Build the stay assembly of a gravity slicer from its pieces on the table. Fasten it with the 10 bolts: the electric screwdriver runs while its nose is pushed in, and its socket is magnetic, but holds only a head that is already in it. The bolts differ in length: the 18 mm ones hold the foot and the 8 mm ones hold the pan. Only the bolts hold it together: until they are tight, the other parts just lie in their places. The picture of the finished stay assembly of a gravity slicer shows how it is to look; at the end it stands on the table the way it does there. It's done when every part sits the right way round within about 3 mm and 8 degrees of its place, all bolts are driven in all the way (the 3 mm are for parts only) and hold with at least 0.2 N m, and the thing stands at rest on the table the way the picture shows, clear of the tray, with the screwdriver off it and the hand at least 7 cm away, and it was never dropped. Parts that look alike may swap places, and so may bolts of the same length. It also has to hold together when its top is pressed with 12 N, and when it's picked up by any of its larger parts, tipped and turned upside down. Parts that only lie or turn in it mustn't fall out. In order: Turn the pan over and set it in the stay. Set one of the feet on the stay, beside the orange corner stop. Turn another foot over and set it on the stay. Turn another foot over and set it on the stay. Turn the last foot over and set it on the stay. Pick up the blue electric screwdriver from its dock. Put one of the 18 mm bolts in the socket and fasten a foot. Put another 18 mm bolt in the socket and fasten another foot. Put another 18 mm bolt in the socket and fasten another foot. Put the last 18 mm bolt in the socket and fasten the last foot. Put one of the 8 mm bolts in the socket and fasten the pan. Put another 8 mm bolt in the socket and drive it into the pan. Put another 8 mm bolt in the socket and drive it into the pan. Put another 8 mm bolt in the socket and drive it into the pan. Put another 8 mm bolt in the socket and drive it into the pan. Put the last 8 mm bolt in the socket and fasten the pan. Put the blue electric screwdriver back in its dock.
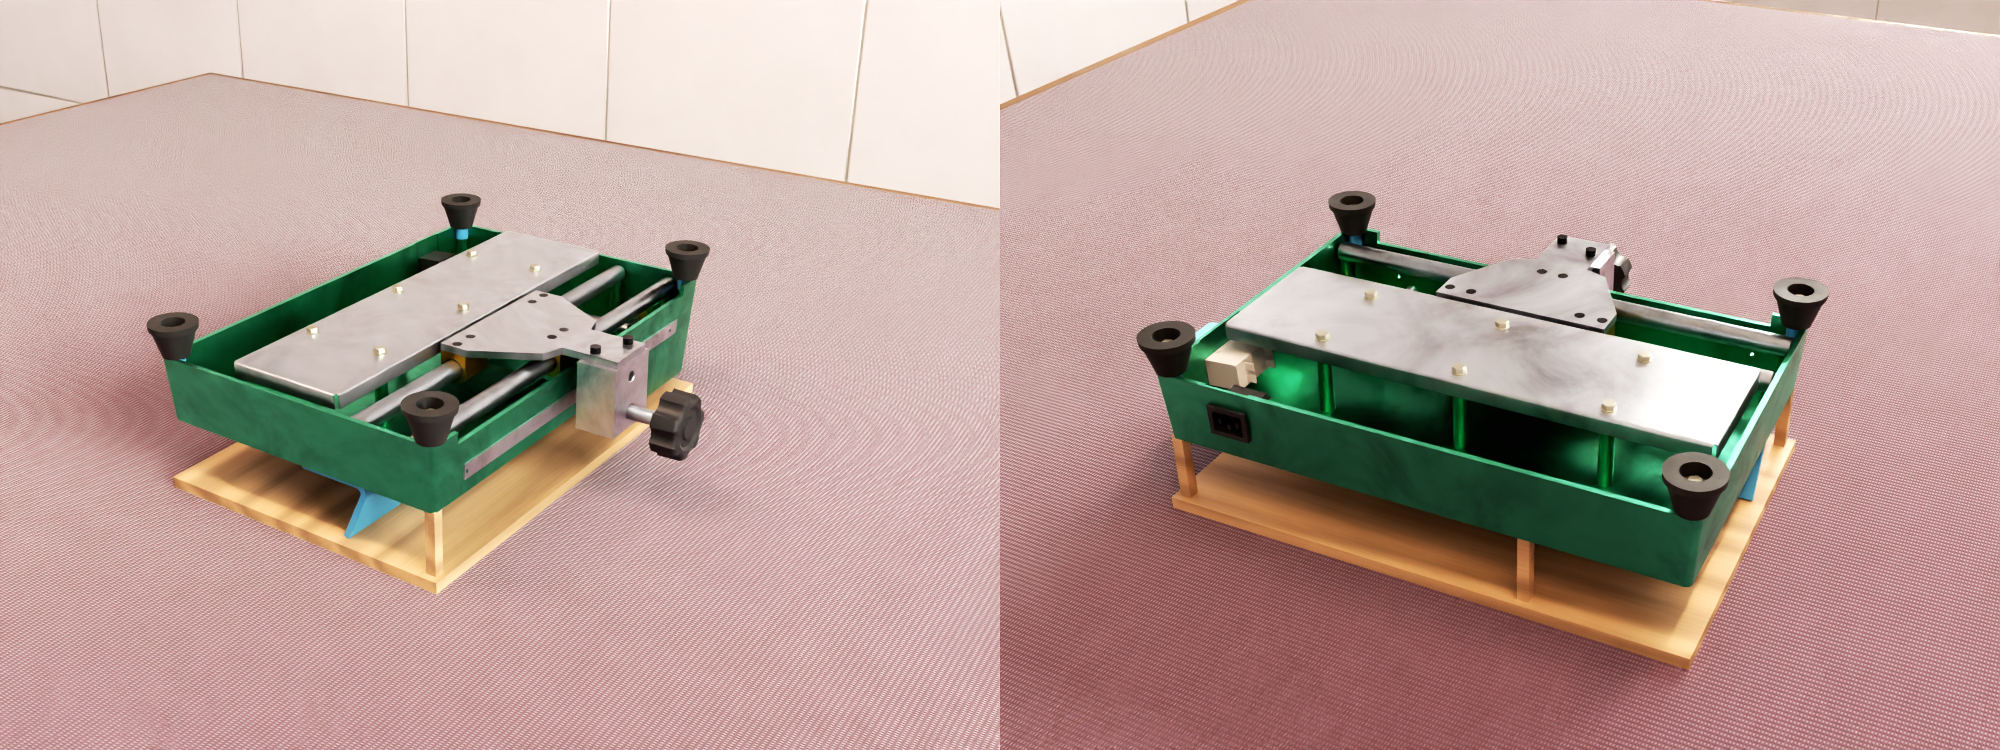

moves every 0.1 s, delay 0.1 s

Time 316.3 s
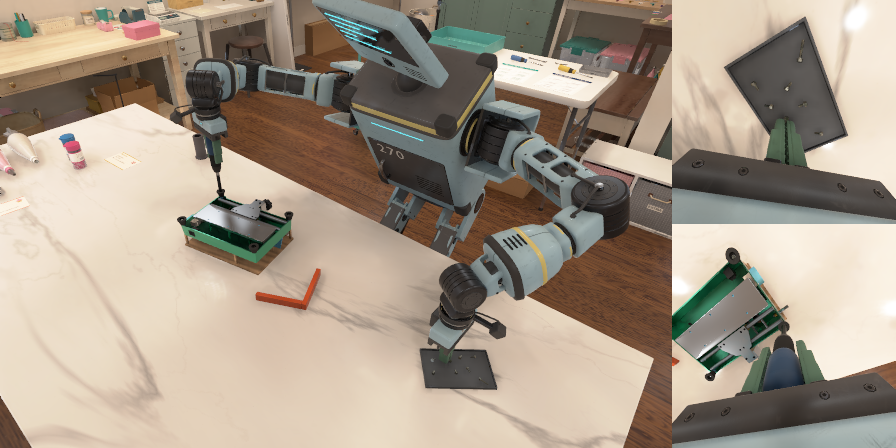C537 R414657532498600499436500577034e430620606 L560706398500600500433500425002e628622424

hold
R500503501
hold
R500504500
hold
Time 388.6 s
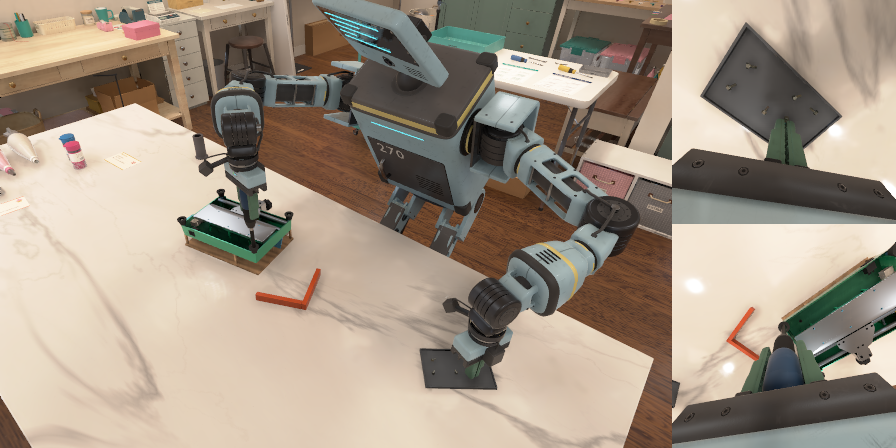C537 R449658467499600498437501577034e441610544 L574706388500600500589500546002e638637428

hold
hold
hold
hold
hold
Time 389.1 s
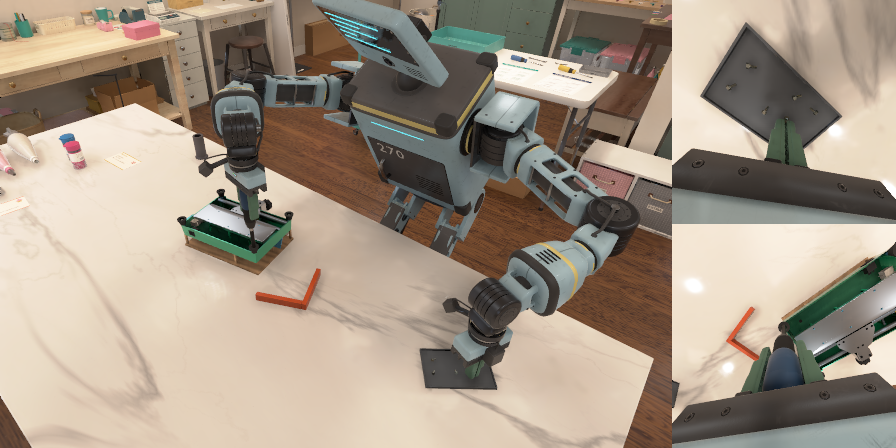C537 R449658467499600499437500577034e441610544 L574706389500600500589500546002e638637428

hold
hold
hold
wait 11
R501503500 L500499499
R501497500 L499495499500500501500
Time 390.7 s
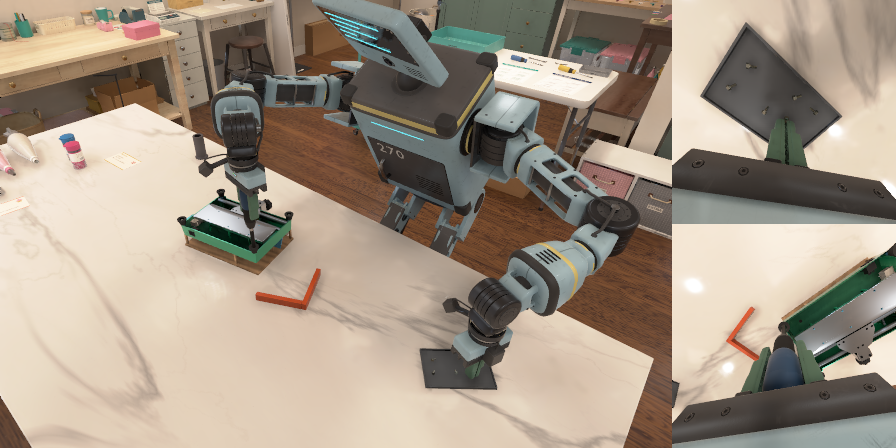C537 R449658467499600499437500577034e441610544 L574706389500600500589500546002e638637428

R501488500 L498487500501500502500
R501475499 L498475502504500502500
R506462499 L493469508508500504500
R519464501 L480473521513500507500
R534472502 L468481533518500509500
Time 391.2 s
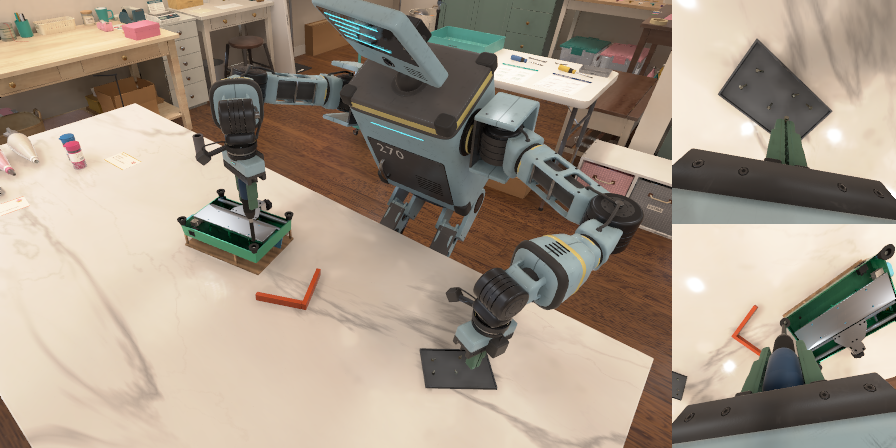C537 R450648467500600499437501577034e442606543 L572697390496600506589501546002e639634428

R543485502 L462488538520500511500
R549494502e510490492 L461493539520499512500
R553497501 L461493540520499511500e487507495
R554497501 L461491541520499511500
R552497502500499500500 L462490539520499511500
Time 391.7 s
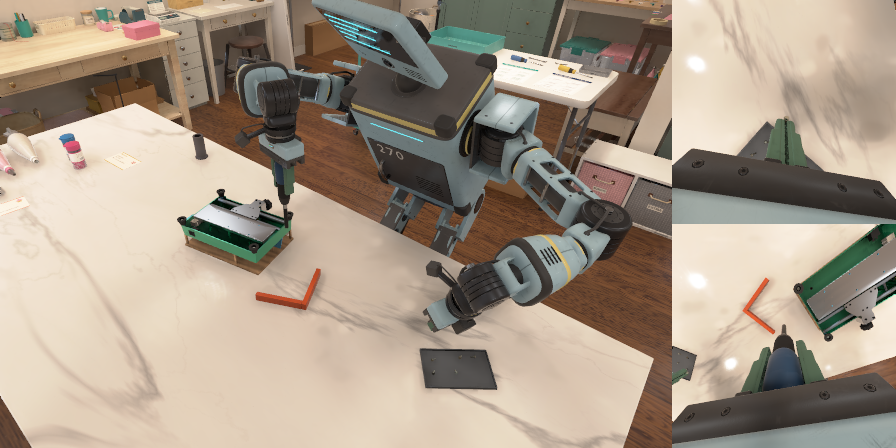C537 R474641468499600499437501577034e448600539 L552690410477588541588501547002e632637425

R550498502e516490486 L462492540520500511500
R545499502 L462493539520500511500
R536499501 L463493538520499511500
R525500501 L464493539520499511500
R514498501 L464490538519499511500
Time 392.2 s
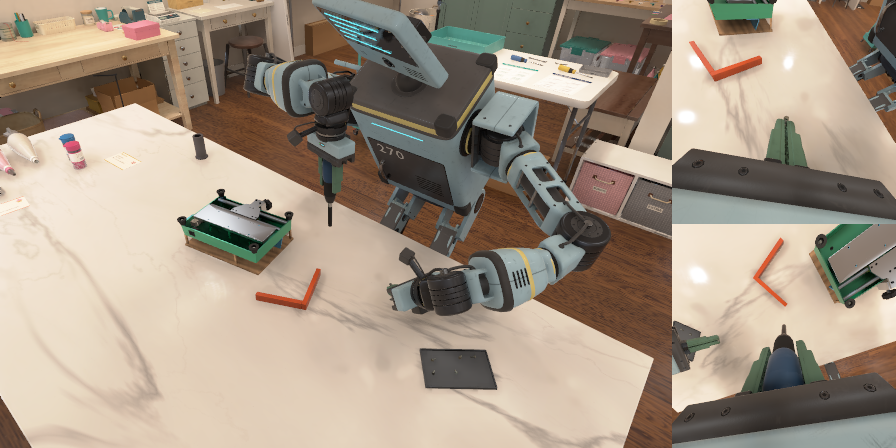C537 R499640468499600499436500577034e456596531 L532685432462561569588501548002e623644424

R506498501 L463490538518499511500
R502499500 L463490538518500510500
L467492540518500510500e479524505
L472494540516499509500
L478496538511499506500
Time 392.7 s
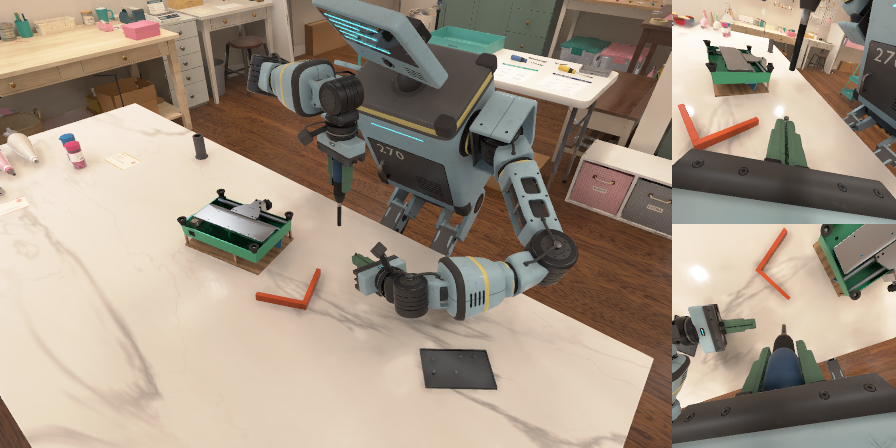C537 R503640469499600499436501577034e458596530 L512680454453525584587501549002e612657426

L483496531505500503500
L488498521
L492500512
L497501505
hold
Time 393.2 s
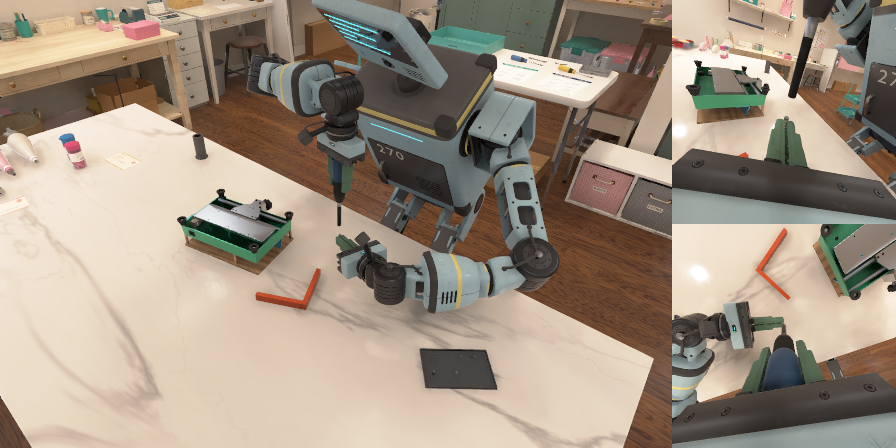C537 R503640469499600499436501577034e458596530 L503678468451514586587500549002e606663428

hold
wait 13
R500500500
R500502500
R500504501
R500506501
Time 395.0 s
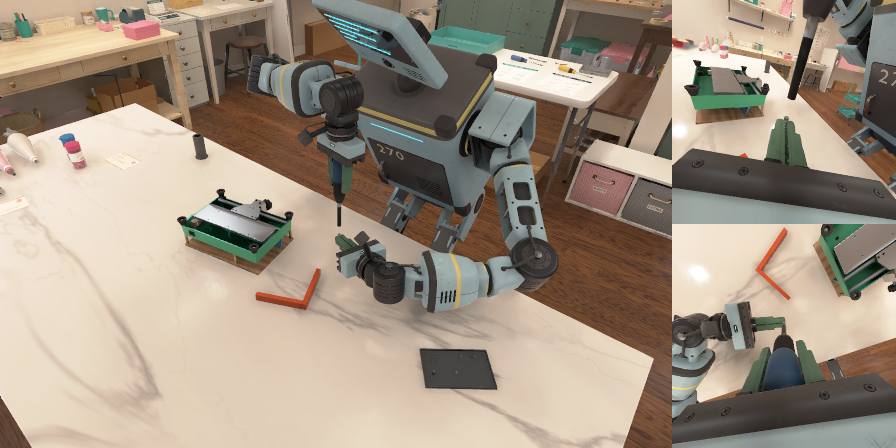C537 R503640469499600499436501577034e458596530 L503678469451514586587501549002e606663428

R500509501
R500511501
R500509500
R500505500 L500499500
R501503500
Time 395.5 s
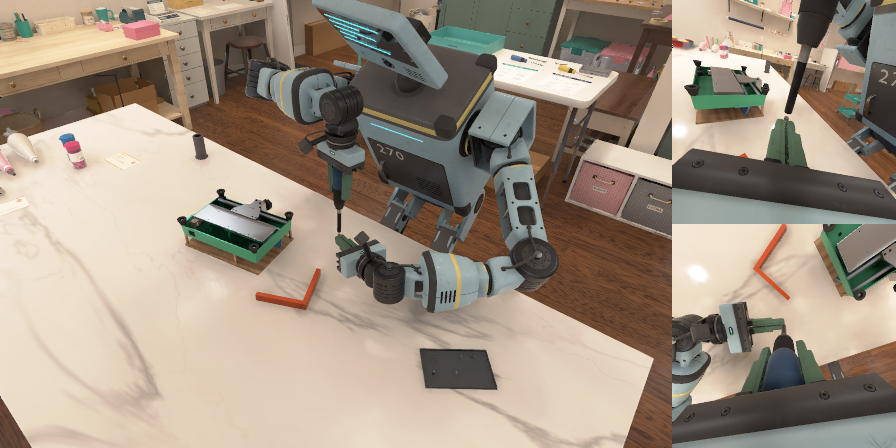C537 R503645469499600499436501577034e456599530 L503679469451514586587501549002e606663428

R500502500
R500502500
R500502500
R500503500
R500503500
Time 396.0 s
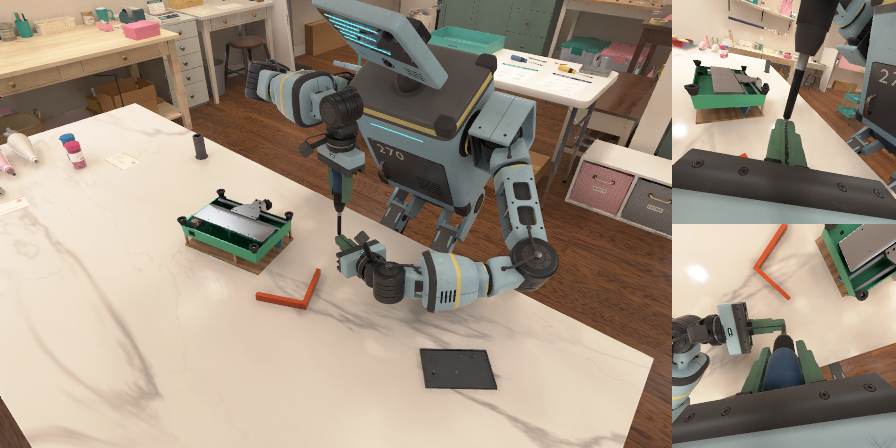C537 R503647469499600498436501577034e456600530 L503679469451514586587500549002e606663428

R500504500
R500504500
R500504500
hold
R500504500
